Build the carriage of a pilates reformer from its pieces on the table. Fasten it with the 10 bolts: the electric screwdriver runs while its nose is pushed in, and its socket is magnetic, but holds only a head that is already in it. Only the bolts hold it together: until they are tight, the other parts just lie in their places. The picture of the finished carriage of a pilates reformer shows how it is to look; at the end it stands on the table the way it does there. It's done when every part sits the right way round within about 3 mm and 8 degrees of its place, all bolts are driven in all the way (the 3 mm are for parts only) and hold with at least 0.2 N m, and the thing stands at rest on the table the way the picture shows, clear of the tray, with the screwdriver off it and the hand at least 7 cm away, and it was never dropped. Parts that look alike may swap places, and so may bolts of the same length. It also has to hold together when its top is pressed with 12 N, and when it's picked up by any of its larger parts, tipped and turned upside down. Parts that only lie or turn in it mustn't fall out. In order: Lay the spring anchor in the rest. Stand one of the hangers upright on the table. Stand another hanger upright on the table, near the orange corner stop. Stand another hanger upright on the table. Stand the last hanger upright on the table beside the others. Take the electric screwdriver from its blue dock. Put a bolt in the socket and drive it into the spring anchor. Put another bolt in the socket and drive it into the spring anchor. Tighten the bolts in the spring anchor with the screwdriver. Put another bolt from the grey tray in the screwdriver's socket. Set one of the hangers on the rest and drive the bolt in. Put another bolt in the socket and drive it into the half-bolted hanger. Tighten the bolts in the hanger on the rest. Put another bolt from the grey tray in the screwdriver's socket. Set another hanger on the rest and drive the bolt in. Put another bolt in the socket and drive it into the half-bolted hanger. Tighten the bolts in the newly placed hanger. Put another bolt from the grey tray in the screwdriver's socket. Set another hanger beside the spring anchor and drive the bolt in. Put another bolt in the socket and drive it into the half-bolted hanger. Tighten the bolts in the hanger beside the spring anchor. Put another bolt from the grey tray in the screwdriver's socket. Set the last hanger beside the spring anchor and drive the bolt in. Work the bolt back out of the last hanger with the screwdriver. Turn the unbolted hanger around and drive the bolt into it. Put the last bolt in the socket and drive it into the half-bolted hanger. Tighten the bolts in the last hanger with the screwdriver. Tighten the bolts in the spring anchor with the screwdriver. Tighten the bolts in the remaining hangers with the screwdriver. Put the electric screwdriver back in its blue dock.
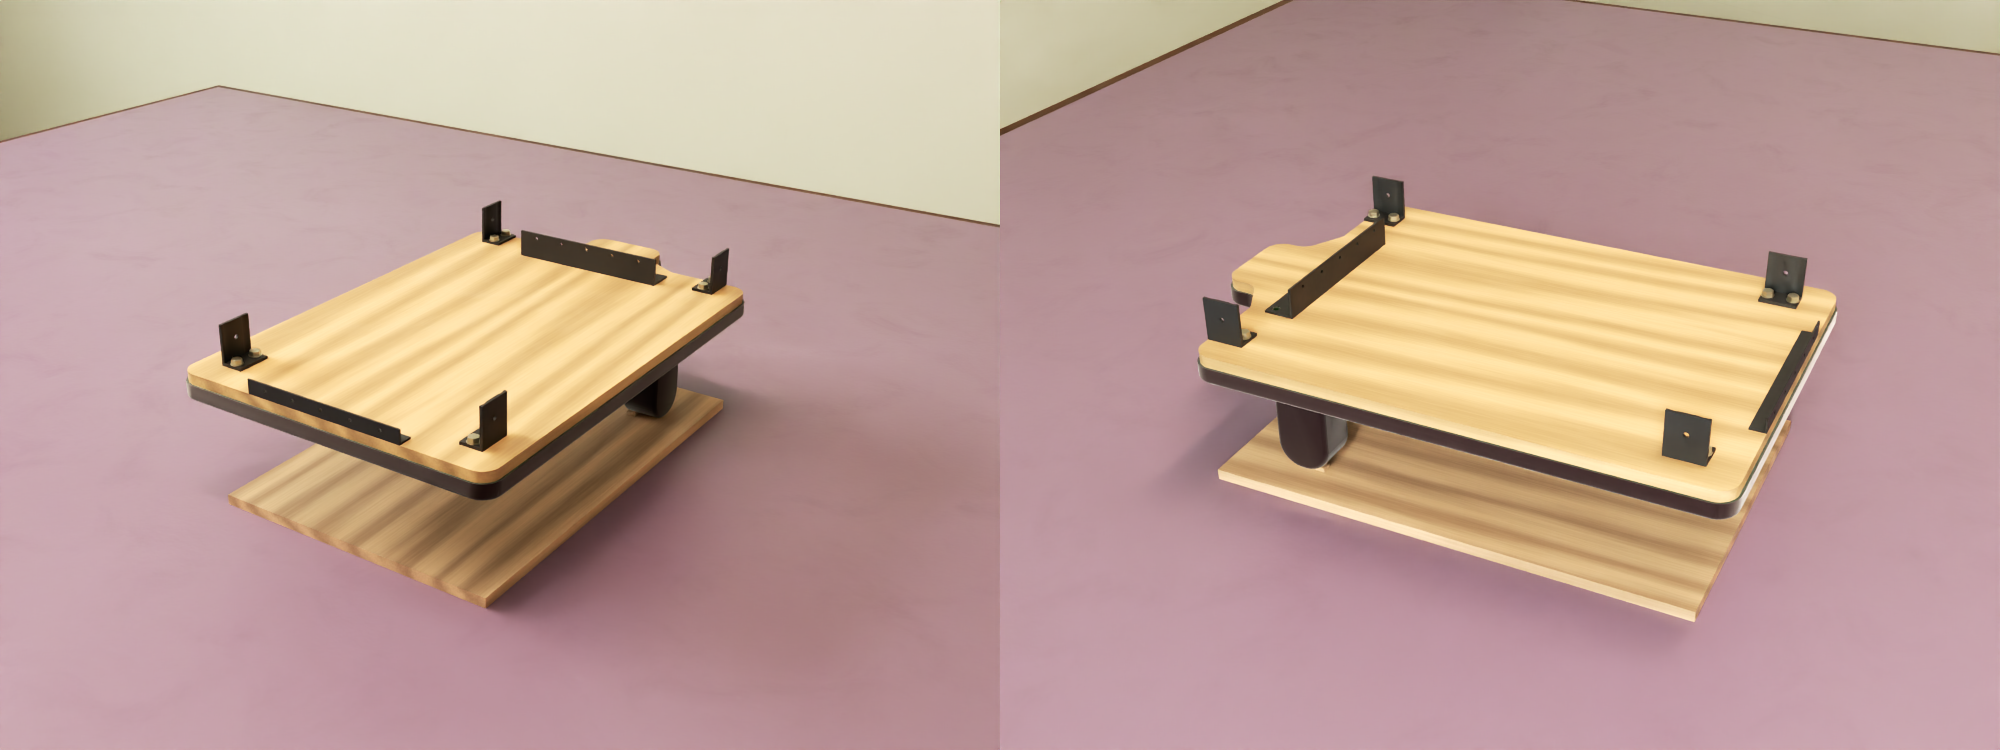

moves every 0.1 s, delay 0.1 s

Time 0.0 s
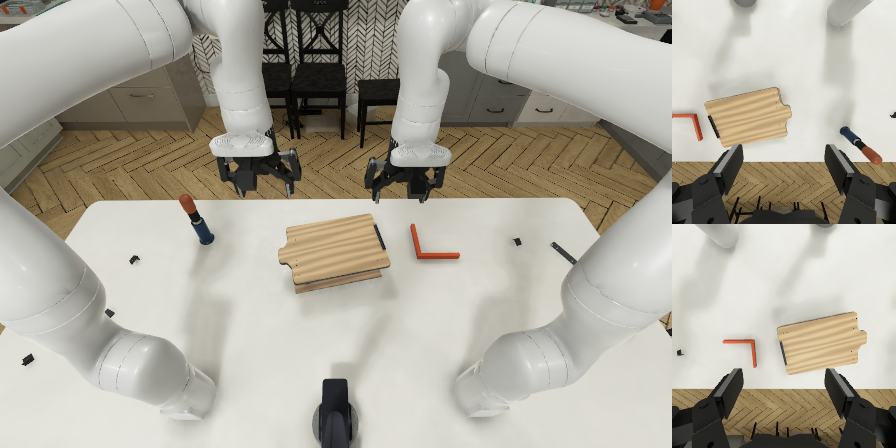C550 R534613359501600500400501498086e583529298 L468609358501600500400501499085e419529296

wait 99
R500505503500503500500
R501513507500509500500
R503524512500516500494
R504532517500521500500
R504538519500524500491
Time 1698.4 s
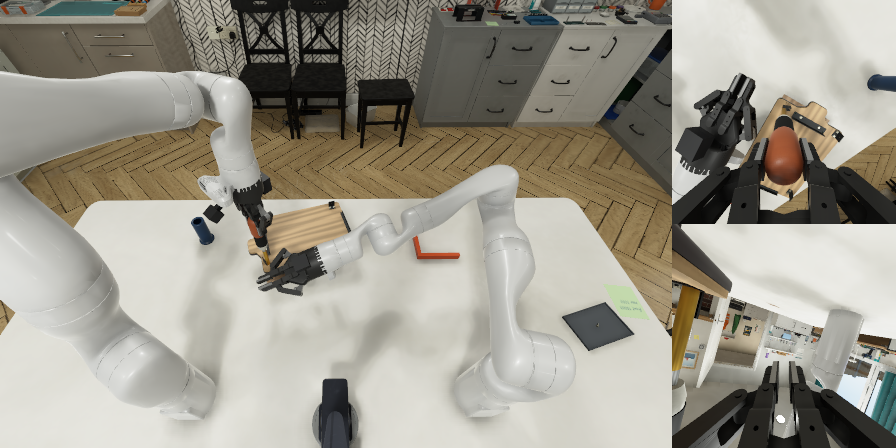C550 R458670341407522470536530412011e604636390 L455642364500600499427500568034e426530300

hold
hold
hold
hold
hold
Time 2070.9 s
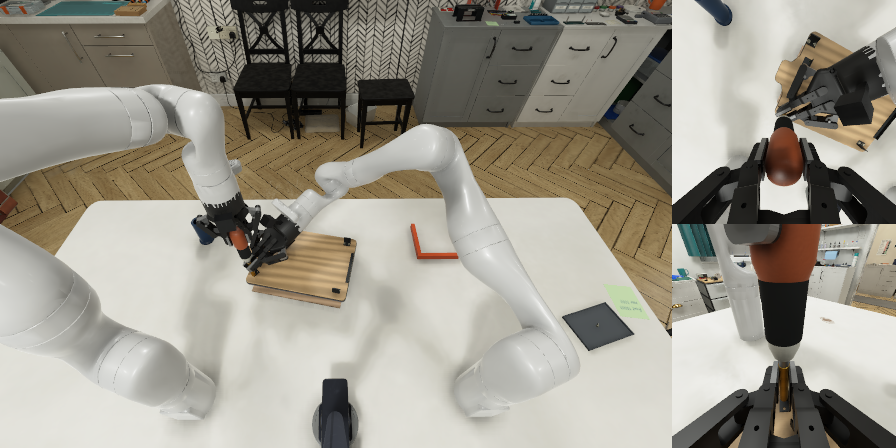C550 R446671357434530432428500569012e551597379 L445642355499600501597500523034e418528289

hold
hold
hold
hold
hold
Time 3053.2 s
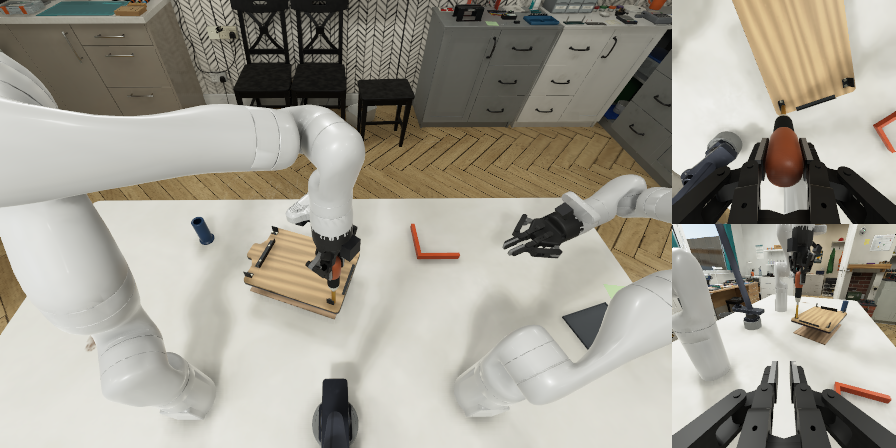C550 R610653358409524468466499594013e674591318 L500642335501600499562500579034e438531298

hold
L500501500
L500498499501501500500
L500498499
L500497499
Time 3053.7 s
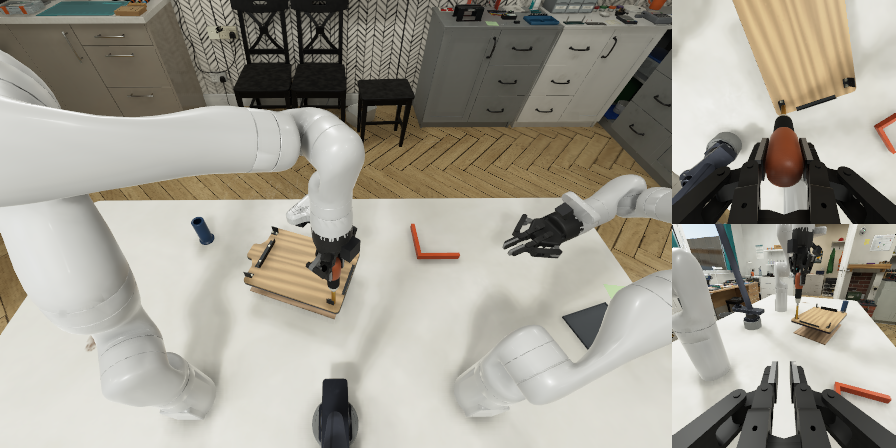C550 R610653358409524468466499594013e674591318 L500643335501600499562500579034e438531298

hold
hold
hold
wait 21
L500501500
L500505500
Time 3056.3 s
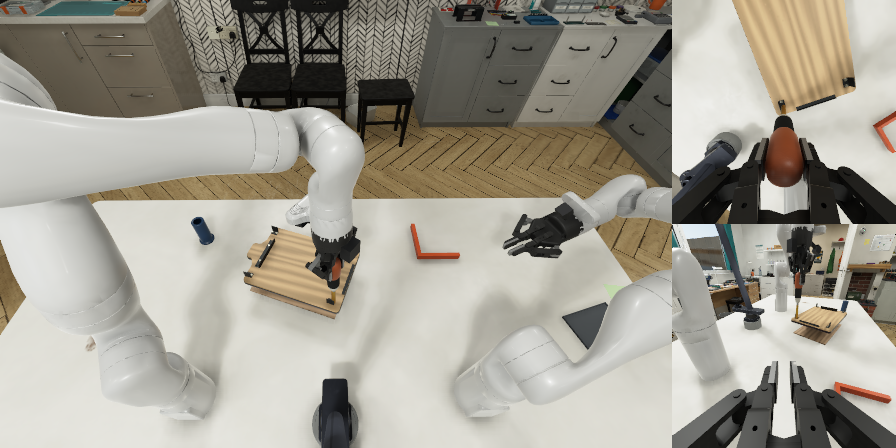C550 R610653358409524468466499594013e674591318 L500642335501600500562499578034e437531298

L500508500
hold
L500504500
L500500499
L500497499
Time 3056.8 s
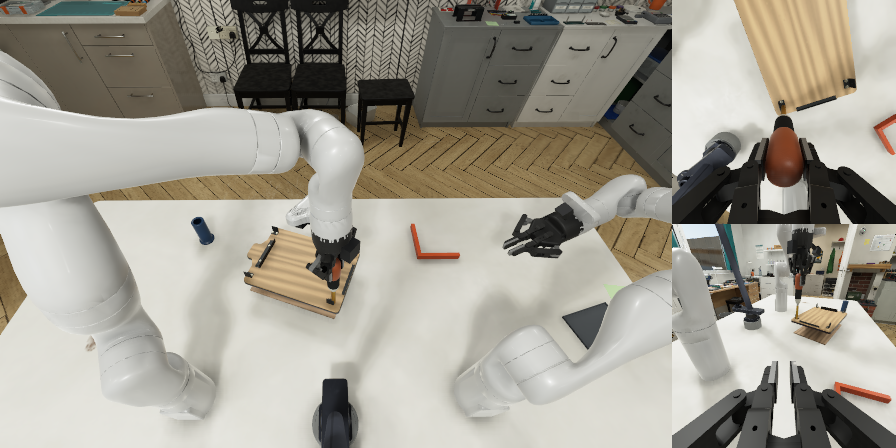C550 R610653358409524468466499594013e674591318 L500643335501600500561500579034e438531298

L499497500
L500497500
L500497500
hold
hold
hold
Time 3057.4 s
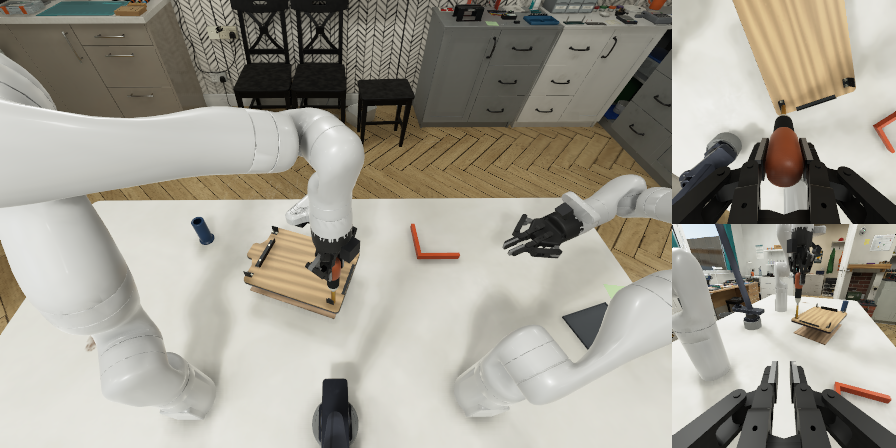C550 R610653358409524468466499594013e674591318 L500642335501600500562499578034e437531298

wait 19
L500501500
L499506500
L499508500
hold
L500503500
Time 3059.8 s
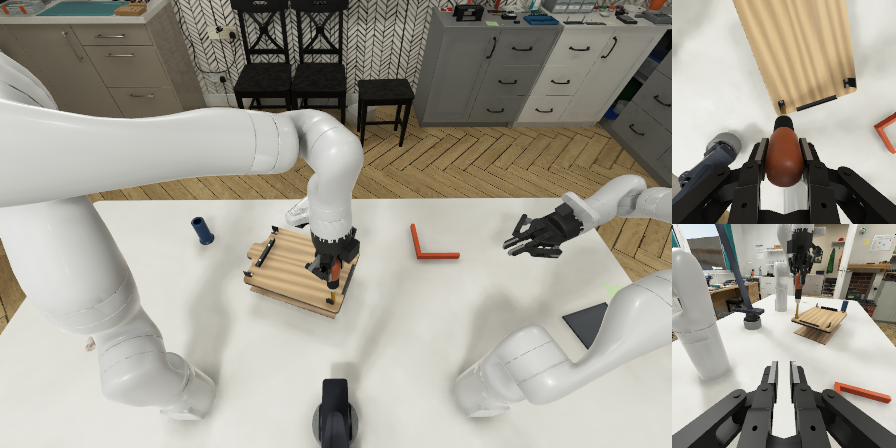C550 R610653358409524468466499594013e674591318 L500643335501600500561500579034e437531298

L500500500
L500498500
L500497500
hold
hold
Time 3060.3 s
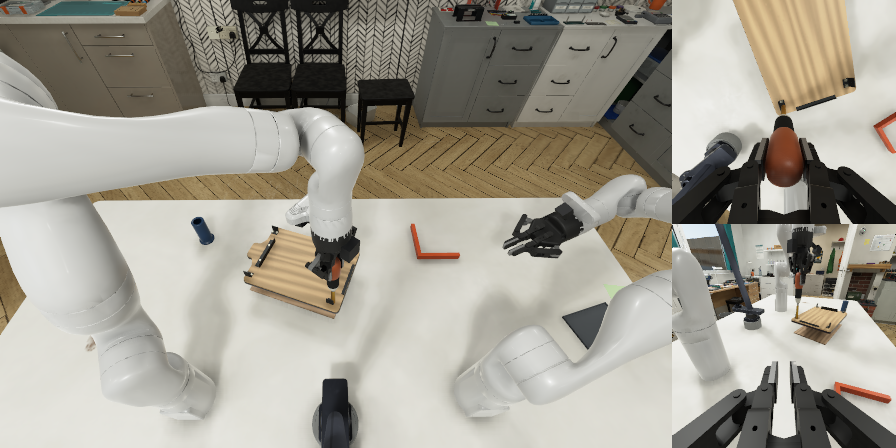C550 R610653358409524468466499594013e674591318 L500642335501600500562500578034e437531298

hold
hold
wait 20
L500499500500499499500
L500499500500497499500
L500498500500495500500
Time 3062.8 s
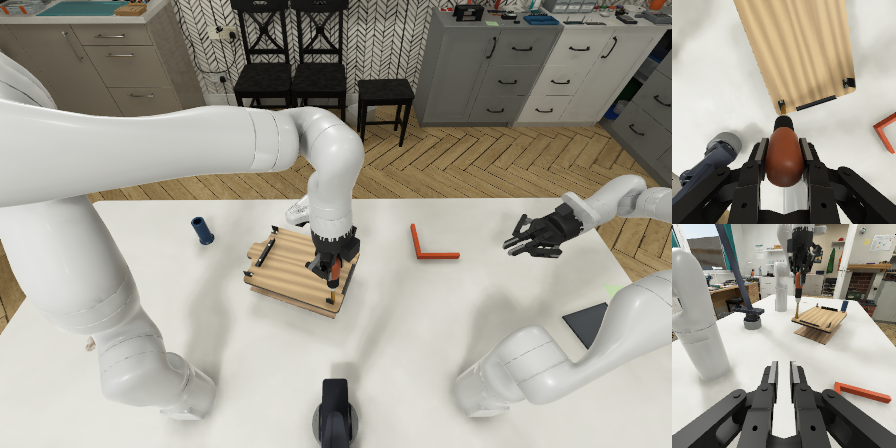C550 R610653358409524468466499594013e674591318 L500642335501600500561500579034e437531298

L501497500500495500500
L500496500500498500500
L500495500500503499500
L500496500500502499500
L499497500500498500500
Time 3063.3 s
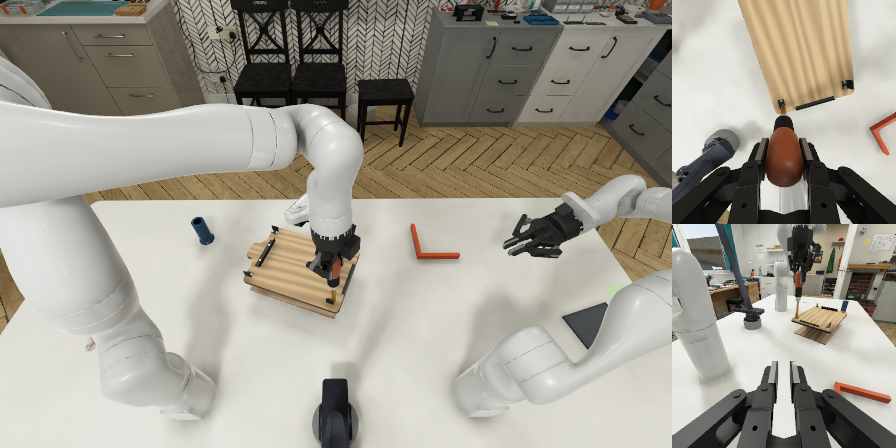C550 R610653358409524468466499594013e674591318 L500641335502600500559499581034e437531297

L499498500500497501500
L500498500
hold
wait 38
L498499501
L494500502
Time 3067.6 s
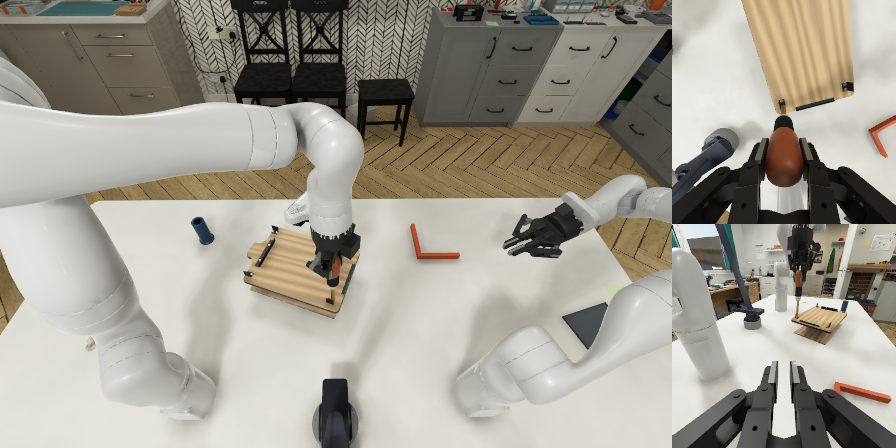C550 R610653358409524468466499594013e674591318 L500641335501600500557499582034e437531297

L492500503
L493501502
L495502501
L497502501
hold
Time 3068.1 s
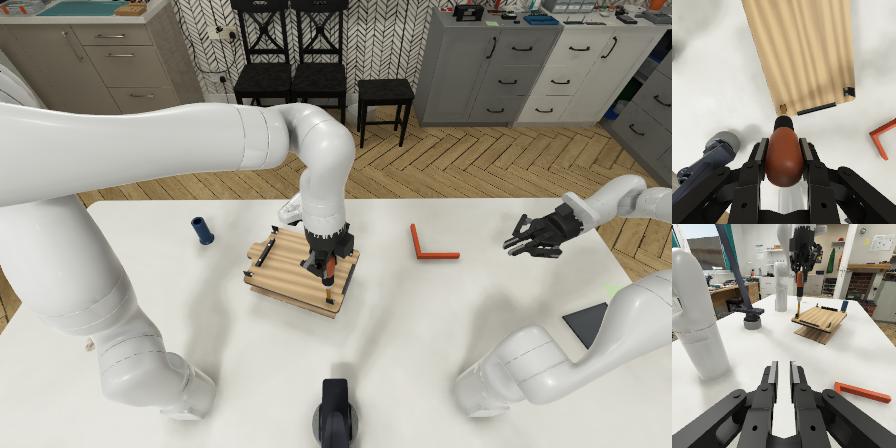C550 R610653358409524468466499594013e674591318 L496642336501600500557499582034e435530297

L500500500
hold
L501500499
hold
L501499500
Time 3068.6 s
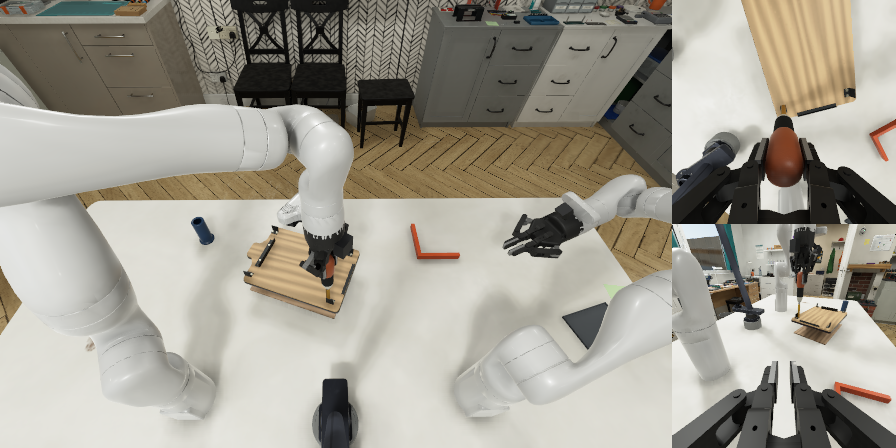C550 R610653358409524468466499594013e674591318 L496642336501600500557499582034e435530297

hold
L500500500
L500502500
L500505500
L500507500
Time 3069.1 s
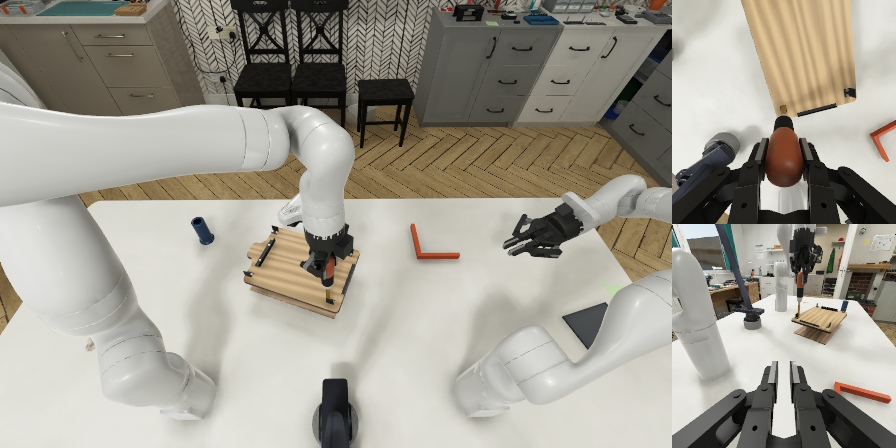C550 R610653358409524468466499594013e674591318 L496642336501600500557499582034e435530297

hold
L500503500
L500500499
L500498499
L499498499
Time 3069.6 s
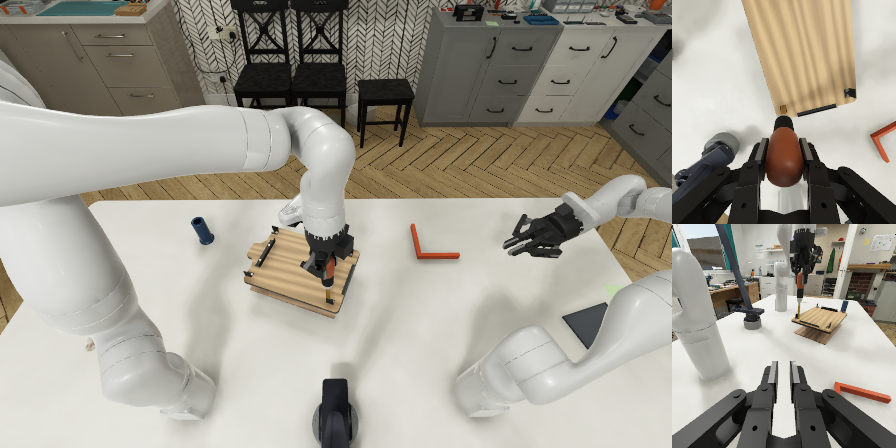C550 R610653358409524468466499594013e674591318 L497643336501600500557499582034e436530297

L500498500
L500498500
hold
hold
hold
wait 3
